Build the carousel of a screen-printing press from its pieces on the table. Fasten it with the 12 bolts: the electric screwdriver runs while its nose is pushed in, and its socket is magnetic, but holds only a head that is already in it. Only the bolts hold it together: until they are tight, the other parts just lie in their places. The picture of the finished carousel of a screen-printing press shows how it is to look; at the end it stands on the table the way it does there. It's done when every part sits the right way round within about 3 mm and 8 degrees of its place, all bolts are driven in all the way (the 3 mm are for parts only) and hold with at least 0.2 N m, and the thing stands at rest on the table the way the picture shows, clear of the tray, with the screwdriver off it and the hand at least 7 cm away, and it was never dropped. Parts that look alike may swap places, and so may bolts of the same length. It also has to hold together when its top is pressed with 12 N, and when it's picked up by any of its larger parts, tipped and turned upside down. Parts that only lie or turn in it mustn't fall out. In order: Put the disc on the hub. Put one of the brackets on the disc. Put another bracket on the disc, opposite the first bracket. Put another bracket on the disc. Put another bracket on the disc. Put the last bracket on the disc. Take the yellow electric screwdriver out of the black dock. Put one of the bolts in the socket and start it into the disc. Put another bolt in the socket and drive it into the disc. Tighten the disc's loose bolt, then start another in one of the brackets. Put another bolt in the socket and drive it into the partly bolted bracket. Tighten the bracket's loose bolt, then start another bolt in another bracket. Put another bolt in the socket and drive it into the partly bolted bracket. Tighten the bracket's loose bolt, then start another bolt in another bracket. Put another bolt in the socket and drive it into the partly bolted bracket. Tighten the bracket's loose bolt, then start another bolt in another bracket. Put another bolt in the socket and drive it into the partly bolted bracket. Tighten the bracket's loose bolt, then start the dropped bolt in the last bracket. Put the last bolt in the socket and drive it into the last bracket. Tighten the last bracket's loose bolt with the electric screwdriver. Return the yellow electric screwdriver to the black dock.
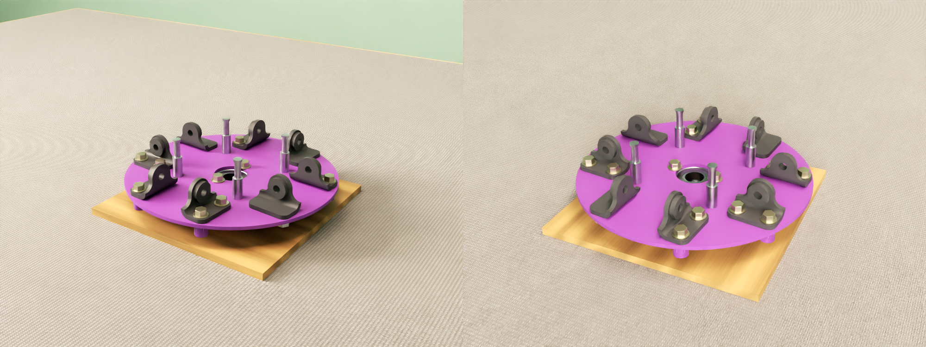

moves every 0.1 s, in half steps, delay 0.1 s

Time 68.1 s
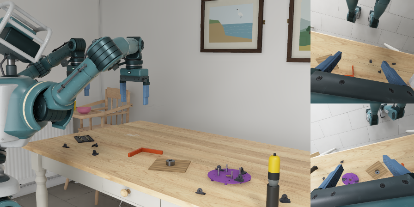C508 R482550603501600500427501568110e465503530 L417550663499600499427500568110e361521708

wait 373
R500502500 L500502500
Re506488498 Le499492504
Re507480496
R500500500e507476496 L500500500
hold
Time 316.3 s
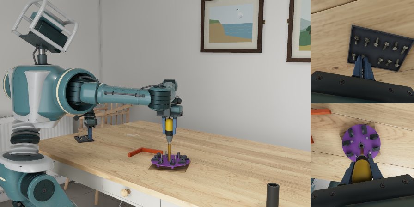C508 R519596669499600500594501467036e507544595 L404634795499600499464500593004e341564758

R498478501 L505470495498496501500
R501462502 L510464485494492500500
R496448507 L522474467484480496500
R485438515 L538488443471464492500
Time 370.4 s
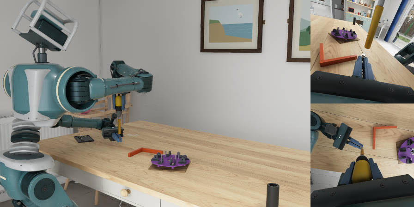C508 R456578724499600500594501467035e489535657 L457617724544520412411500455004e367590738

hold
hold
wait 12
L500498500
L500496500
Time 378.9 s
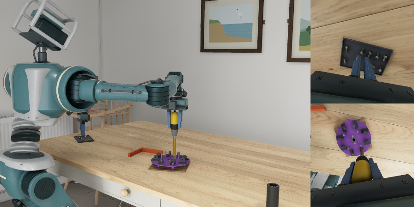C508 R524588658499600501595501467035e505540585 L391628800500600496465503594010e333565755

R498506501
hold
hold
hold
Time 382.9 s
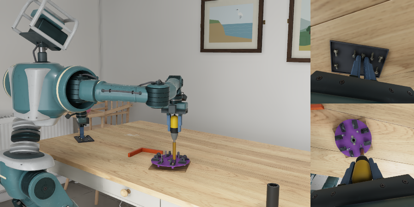C508 R524591658499600501594501467035e505540585 L390634802499600500468500595010e334567755

R500496500 L498506499
hold
hold
L499504498500500500490
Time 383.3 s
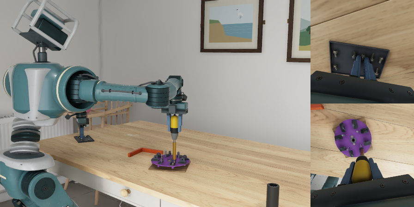C508 R524590658499600501594501467035e505540585 L390634802499600500468500595010e334567755

hold
hold
hold
hold
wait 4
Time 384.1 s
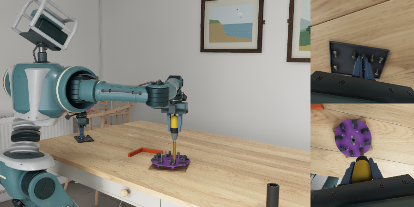C508 R524590658499600501594501467035e505540585 L390634802499600500468500595004e334567755

hold
hold
hold
hold
hold
hold
R499500498
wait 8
R499498502
hold
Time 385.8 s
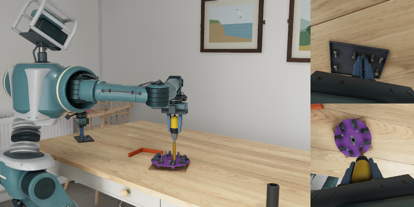C508 R524591658499600501595501467035e505540585 L390634802499600500468500595004e334567755

hold
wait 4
R500500500
R500502500
R500504500
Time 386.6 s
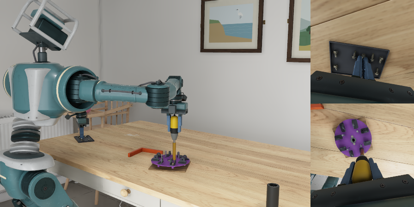C508 R524591658499600501594501467035e505541585 L390634802499600500468500595004e334567755

R500504500
R500506500
R498506501
R498506501
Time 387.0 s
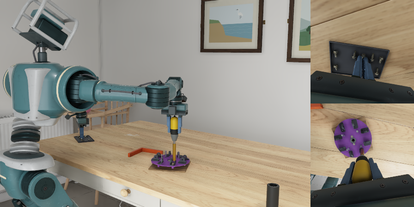C508 R524593658499600501594501467035e505541585 L390634802499600500468500595004e334567755

hold
hold
hold
hold
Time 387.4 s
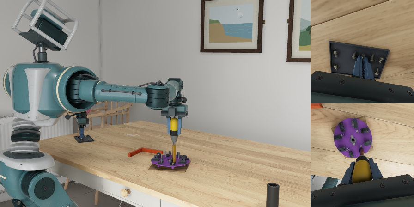C508 R524593658499600501594501467035e505541585 L390634802499600500468500595004e334567755

Re501514502
hold
R500498500
hold
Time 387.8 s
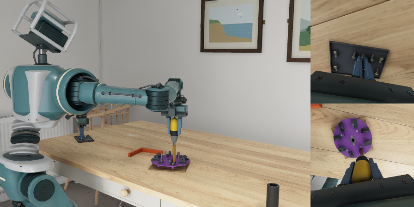C508 R524593658499600501595501467035e505543585 L390634802499600500468500595004e333568755

R500498500
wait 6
R500500500
R500506500
R500512500
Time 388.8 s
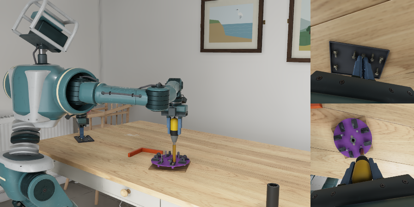C508 R524594658499600501594501467035e505543585 L390634802499600500468500595004e333568755

R500514500
R501514502
hold
hold
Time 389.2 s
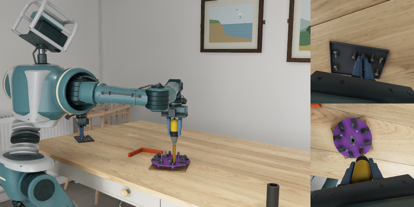C508 R524595658499600500594501467035e505543586 L390634802500600500468500595004e333568755

hold
hold
hold
hold
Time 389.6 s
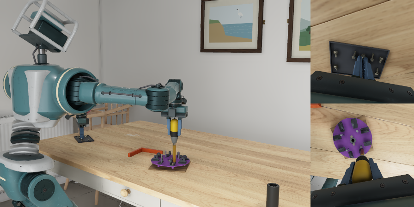C508 R524595658499600500594501467035e505543586 L390634802500600500468500595004e333568755

hold
hold
hold
hold
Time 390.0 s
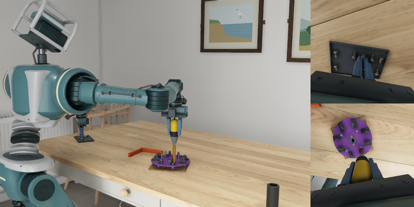C508 R524595658499600500595501467035e505543586 L390634802500600500468500595004e333568755

hold
R500510500
R500512500
R500514500
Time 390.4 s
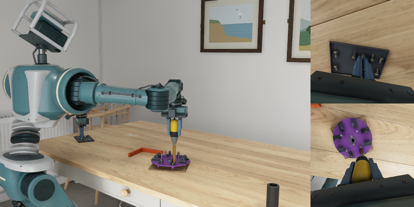C508 R524595658499600500595501467035e505544585 L390634802500600500468500595004e333568755

hold
R502512499
R502514499
hold
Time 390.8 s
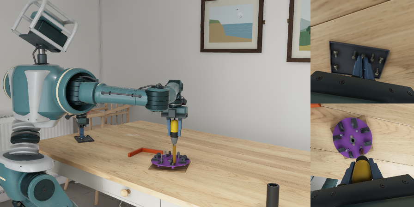C508 R524595658499600500595501467035e505544585 L390634802500600500468500595004e333568755

R500514500
hold
R500514500
hold
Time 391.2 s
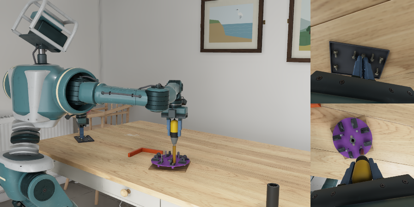C508 R524596658499600500595501467035e505544585 L390634802500600500468500595004e333568755

R500516500
hold
hold
hold
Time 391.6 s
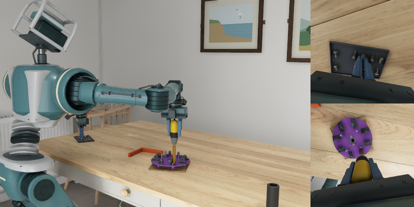C508 R524596658499600500595501467035e505544585 L390634802500600500468500595004e333568755

hold
hold
hold
R500514500
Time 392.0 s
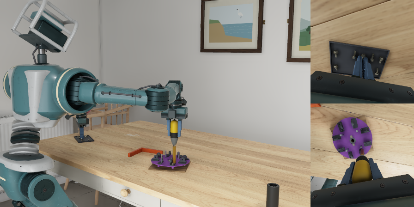C508 R524596658499600500595501467035e505544585 L390634802500600500468500595004e333568755

R500516500
hold
hold
hold
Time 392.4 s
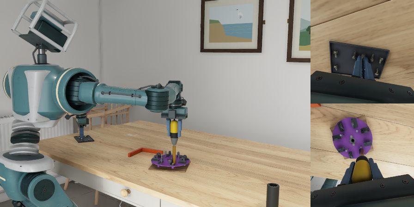C508 R524596658499600501595501467036e505544585 L390634802500600500468500595004e333568755

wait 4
R502514499
R502504499
R501492498
R499480496
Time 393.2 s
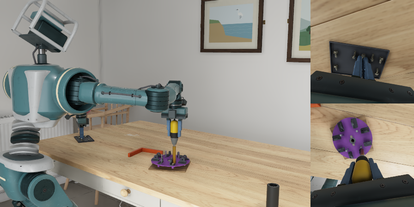C508 R524595658499600501595501467036e505544585 L390634802499600500468500595004e333568755

R498472494
R494472487
R492488479
R493500475
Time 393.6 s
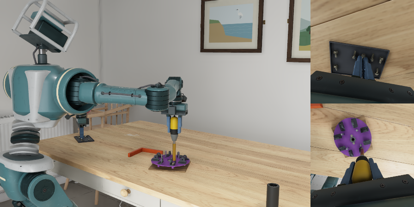C508 R523591655499600501595501467036e504542582 L390634802499600500468500595004e333568755

R493502477
R496500487
hold
hold
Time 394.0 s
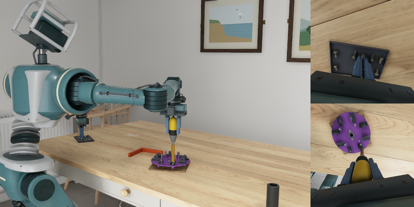C508 R522592652499600501595501467036e503542579 L390634802499600500468500595004e333568755

hold
R498498501
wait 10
R501500502
R499502502
R499504502
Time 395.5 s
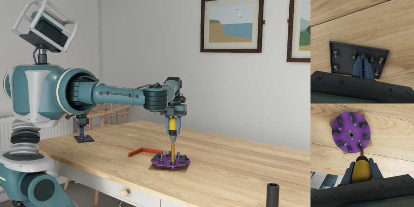C508 R522592652499600501594501467036e503542579 L390634802499600500468500595004e333568755

hold
hold
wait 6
R500504500
R500508500
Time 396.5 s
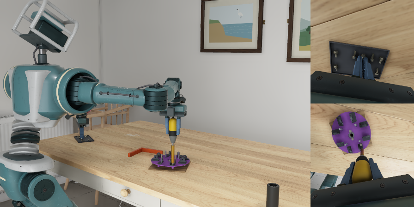C508 R522593652499600501595501467036e503543579 L390634802499600500468500595004e333568755

R500512500
R500514500
R500514500
hold
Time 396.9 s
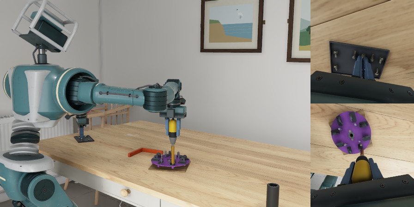C508 R522594652499600501594501467035e503543579 L390634802499600500468500595004e333568755

R499510498
R500508500
R500510500
R500510500
